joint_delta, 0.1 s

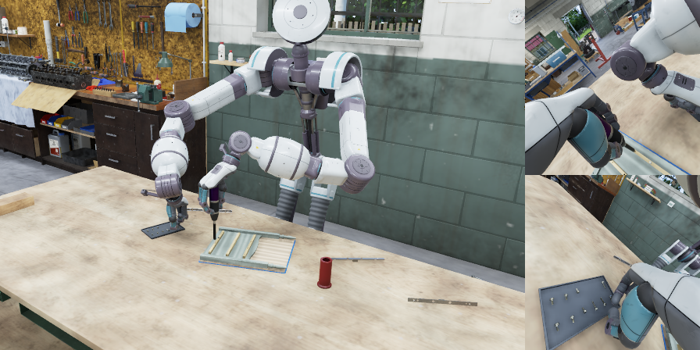R joints 84 23 -95 63 91 -104 -160, 683 -177 779, 0 0 -100, -93 -36 0, 0, tips 24 43 133, 27 73 135, 8 55 93. L joints 61 29 -54 105 29 -82 43, 713 35 933, -3 2 -100, -98 21 3, 23, tips 21 -30 152, 34 -73 154, 9 -75 155. Torso joints 526. Base. Camera 1916 1053 1608, -78 -53 -33, -56 82 3

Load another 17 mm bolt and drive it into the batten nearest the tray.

R500500500501500500500501t500501500i500500500m500500500 L501500501502501498500485t502464487i496515494m498520490 B500500500
